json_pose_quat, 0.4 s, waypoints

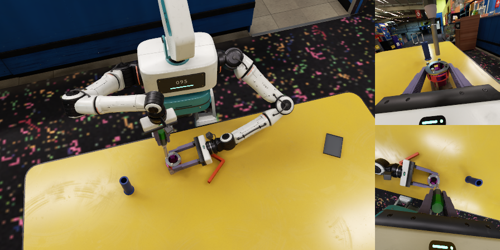R 363 -114 242, 0 0 -100, 22 -98 0, 28. L 367 -88 62, 7 -97 -22, -100 -7 0, 72. Base. Camera 1045 -69 1379, -54 5 -84, 16 99 -5
{"right": {"position": [0.363, -0.114, 0.242], "rotation": [0.001, -0.994, -0.110, 0.000], "gripper": 0.028}, "left": {"position": [0.367, -0.088, 0.062], "rotation": [0.424, 0.570, -0.535, 0.456], "gripper": 0.072}, "base": [0.000, 0.000, 0.000]}

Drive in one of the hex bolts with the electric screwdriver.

{"right": {"position": [0.363, -0.114, 0.238], "rotation": [0.001, -0.995, -0.104, -0.001], "gripper": 0.018}, "left": {"gripper": 0.065}}
